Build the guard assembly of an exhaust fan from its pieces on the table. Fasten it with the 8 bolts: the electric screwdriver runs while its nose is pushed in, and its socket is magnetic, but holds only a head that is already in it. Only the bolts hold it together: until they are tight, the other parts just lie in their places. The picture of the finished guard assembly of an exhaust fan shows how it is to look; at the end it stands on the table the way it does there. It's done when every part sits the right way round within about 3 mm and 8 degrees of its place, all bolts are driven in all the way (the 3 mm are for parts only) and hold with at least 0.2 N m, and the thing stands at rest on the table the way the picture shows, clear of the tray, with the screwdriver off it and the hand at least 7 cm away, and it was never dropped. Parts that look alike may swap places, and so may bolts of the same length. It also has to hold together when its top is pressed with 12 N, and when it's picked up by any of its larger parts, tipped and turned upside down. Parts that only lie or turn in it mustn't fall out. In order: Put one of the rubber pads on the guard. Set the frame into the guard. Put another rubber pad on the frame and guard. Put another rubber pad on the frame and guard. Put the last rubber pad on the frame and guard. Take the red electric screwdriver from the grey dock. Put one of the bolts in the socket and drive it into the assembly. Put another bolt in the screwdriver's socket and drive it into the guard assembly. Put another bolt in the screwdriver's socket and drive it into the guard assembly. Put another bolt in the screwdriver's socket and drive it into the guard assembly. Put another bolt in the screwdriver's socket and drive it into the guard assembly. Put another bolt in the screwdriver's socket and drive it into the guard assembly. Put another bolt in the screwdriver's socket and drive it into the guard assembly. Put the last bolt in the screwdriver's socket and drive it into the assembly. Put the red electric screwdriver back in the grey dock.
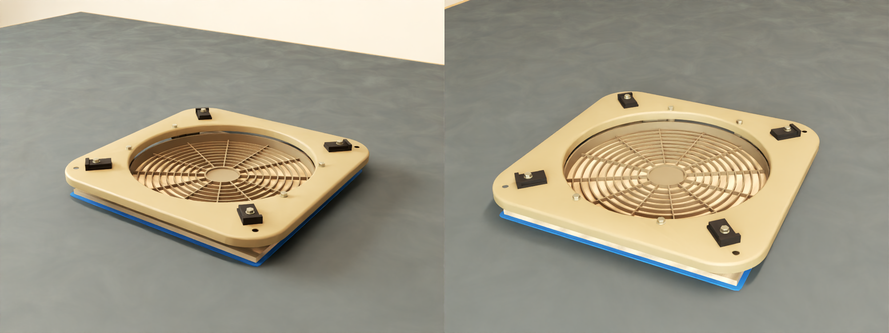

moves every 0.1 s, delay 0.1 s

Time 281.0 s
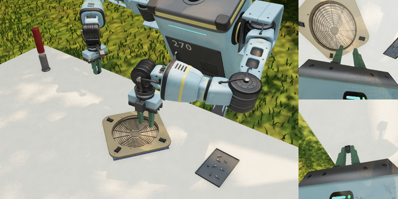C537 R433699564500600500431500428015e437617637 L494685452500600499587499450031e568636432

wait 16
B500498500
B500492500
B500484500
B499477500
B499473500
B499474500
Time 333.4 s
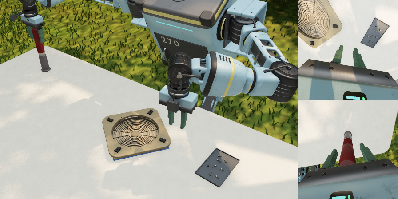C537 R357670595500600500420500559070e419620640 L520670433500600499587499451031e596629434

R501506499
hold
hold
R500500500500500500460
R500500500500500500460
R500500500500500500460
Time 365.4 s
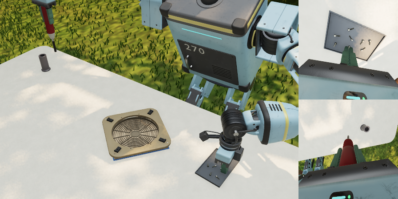C537 R382637577500600500420500560035e453575607 L561710418500600500553500585002e638645422

L489482509507501511500
L483479514511501517500
L478482517515501522500
L474486519517502526500e517501508
L473489520518502527500
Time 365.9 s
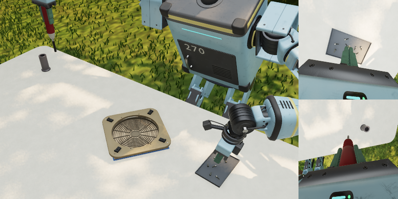C537 R382637577500600500420500560035e453575607 L552701425472594520555499583002e645644424

L473490520518501527500
L472492521518501527500
L472492520517501527500
L472492521518501527500
L472492521518501526500
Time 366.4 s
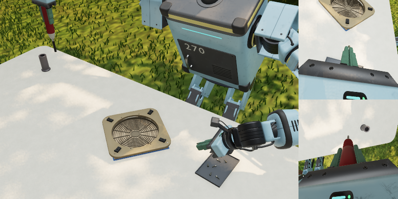C537 R382637577500600500420500560035e453575607 L537695437434558547558500581002e648655429

L471493521517501525500
L472495521516501523500
L478497518512500517500
L484498513508500511500
L492499507504500506500e493510504
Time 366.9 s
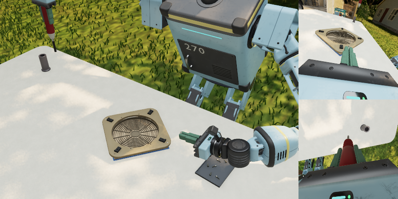C537 R382637577500600500420500560035e453575607 L523692447420513559559500581002e640674437

hold
L500500500
hold
hold
hold
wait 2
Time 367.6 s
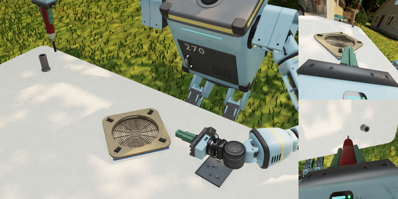C537 R382637577500600500420500560035e453575607 L522692449420509559559500581002e639674437

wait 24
R501499501
R503499503
R505500505500499500500
R506500507e504503511
R507501508500498500500
R509503509e506505514
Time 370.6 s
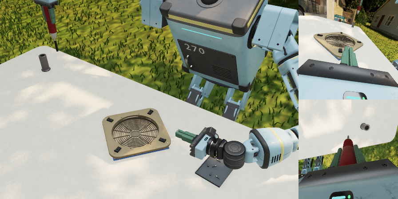C537 R385638580500600500419500558035e455576611 L522692449420509559559500581002e639674437

R510503510500498500500
R512504509500497500500e507507517
R513505509500496500500e507509519
R513507508500495499500e507511519
R514507507500494499500e507513519
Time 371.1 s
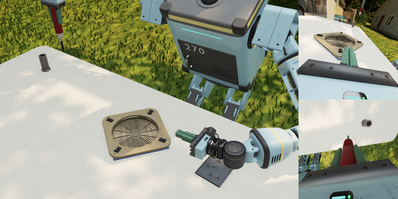C537 R391642585500600500415500553035e459580621 L522692449420509559559500581002e639674437

R515508505500494500500e507515519
R516509503500493500500e506517519
R516509501500491500500e505519518
R516509498500490500500e503521516
R515509495500490499500e500524514
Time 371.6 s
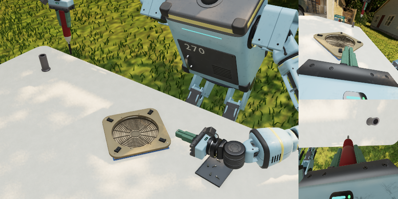C537 R400647586500600500408500539035e462590631 L522692449420509559559500581002e639674437

R514507493500489499500e498525511
R513506491500488500500e496525508
R512504488500488500500e494526506
R511502487500489500500e492525502
R510501486500489500500e491523500
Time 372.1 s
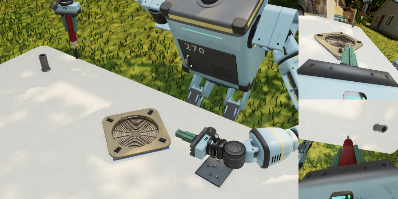C537 R406651580500600500402500518035e460604635 L522692449420509559559500581002e639674437

R509499486500489500500e490522498
R508496486500489500500e490519495
R507496487500490499500e490518493
R506494487500491499500e490515493
R505493488500492500500e490512493
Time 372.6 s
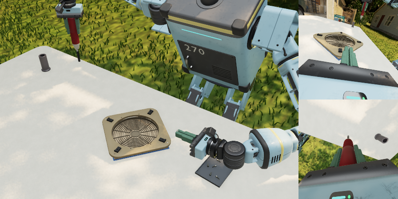C537 R410649573500600500400500498035e455614633 L522692449420509559559500581002e639675437

R505494490500492500500
R504494491500493500500e493508494
R503494492500495500500
R503494494500496500500
R502495496500497500500e496505496
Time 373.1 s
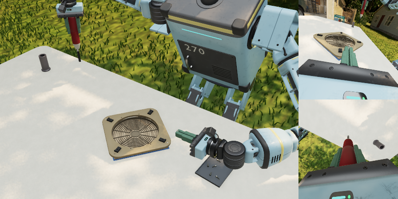C537 R412647568500600500401500487035e451618630 L522692449420509559559500581002e639674437

R501497497500498500500
R501498498
hold
hold
hold
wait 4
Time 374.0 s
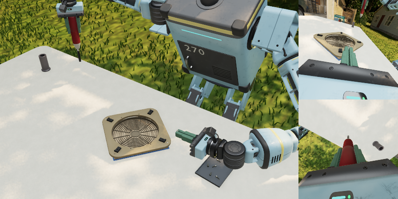C537 R413646567500600500401500485035e450619629 L522692449420509559559500581002e639675437

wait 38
R503500496500497500500
R507501491500493500500
R514505481500486500500
R520509470500479500500
R525511463500474500500
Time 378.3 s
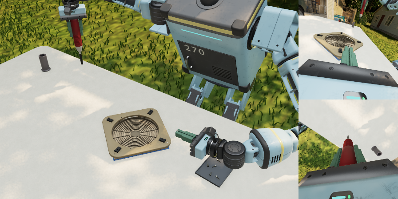C537 R418649559500600501406500465035e447619626 L522692449420509559559500581002e639675437

R528511459500471500500
R529511458500470500500
R528512459500470500500
R528512460499471499500
R530512461499471499500
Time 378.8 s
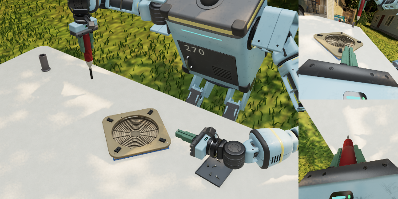C537 R433656537500600500440500420035e437624610 L522692449420509559559500581002e639675437

R530512461500470500500e483509460
R530513460500470500500
R529512459500471500500
R529513459500471500500
R528513459500471500500
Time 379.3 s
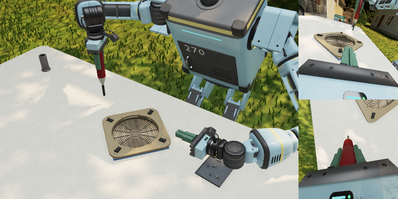C537 R449664514500600501493501400035e429630585 L522692449420509559559500581002e639675437

R529513459500471500500
R529513459499471499500e501507451
R529515460499471499500e503499455
R528516462499471500500
R527517462500472500500
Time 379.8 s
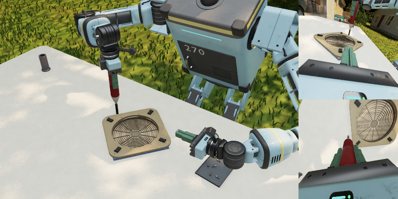C537 R464673492499600501547502412035e430634558 L522692449420509559559500581002e639675437

R527519460498473499500
R530522453491474495500e512511469
R531522455488480492500
R531515460485486490500
R531497470486493490500
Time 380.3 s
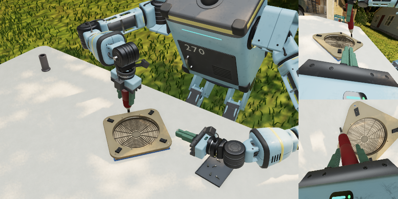C537 R478679475495599509580509440035e438636533 L522693449420509559559500581002e639675437

R528475478490498494500e505484487
R531464479e508471482
R532463482e512466479
R535465482e518466475
R537470482
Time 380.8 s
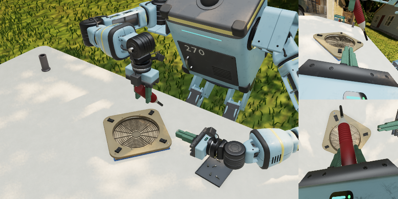C537 R495663464500600500581500441035e445622521 L522692449420509559559500581002e639675437

R540471479e530476469
R540472478e533469472 Le500498500
R539475478
R536479478e535481477
R530488483
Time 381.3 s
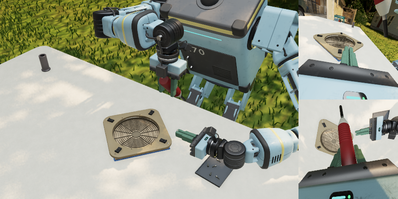C537 R517650452500600501581500441035e464610505 L522692449420509559559500581002e639674437

R521491488
R511496494
R504497498
hold
hold
hold
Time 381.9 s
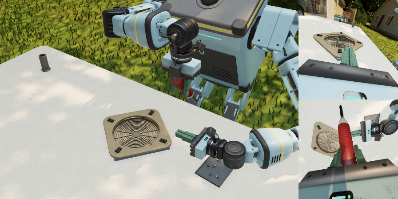C537 R523648448500600500581500441035e470608502 L522692449420509559559500581002e639674437

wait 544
L500496500
L501491499
L501486499
L500482500
L500482501
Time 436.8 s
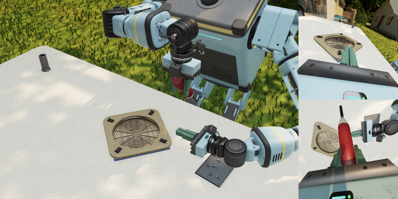C537 R523648448500600500581500441035e470608502 L522688448420509559559500581002e640672435

L500484501
L500490500
hold
hold
hold
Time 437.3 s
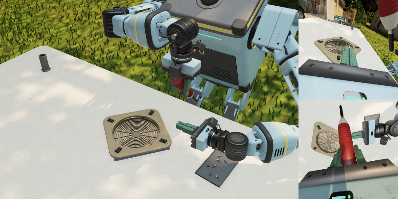C537 R523648448500600500581500441035e470608502 L522682449420509559559500581002e641670434

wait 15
B500499500
B500495500
B500488500
B500482500
B500477500
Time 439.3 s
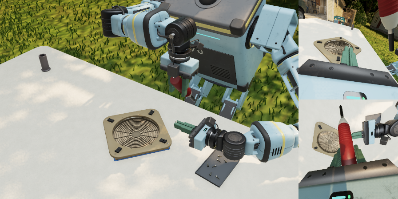C537 R519648451500600500581500441035e466608505 L518682451420509559559500581002e637670437

B499472500
B499469500
B500467499
B500466499
B500466500
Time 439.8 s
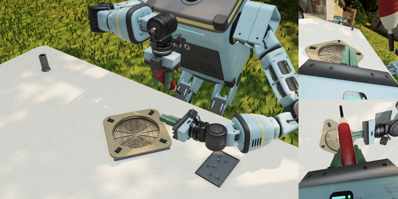C537 R505648461500600500581500441035e452608515 L504682462420509559559500580002e623670447

B500467500
B499470500
B499473500
B500478500
B500484500
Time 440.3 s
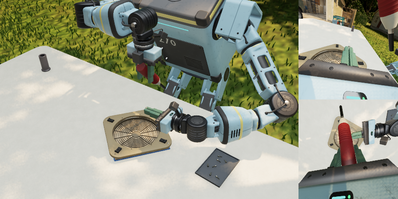C537 R492648471500600500581500441035e439608525 L491682471420509559559500580002e610670457

B500490500
B500495500
hold
hold
hold
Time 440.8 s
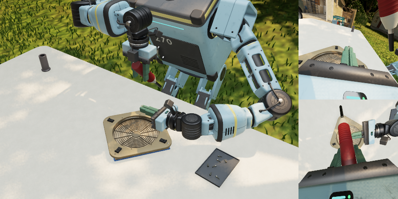C537 R490648472500600500581500441035e437608526 L489682473420509559559500580002e608670458

hold
hold
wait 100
R497497500
R490493501500500500500
R479489504499500501500
